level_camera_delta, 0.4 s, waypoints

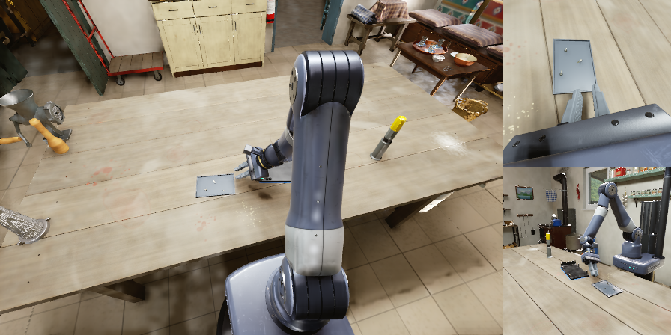R -49 637 481, -71 70 11, -20 -35 92, 20. Base. Camera 689, 0 78 62, 100 0 0

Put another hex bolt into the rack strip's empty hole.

R396506460459526532504 B500500500
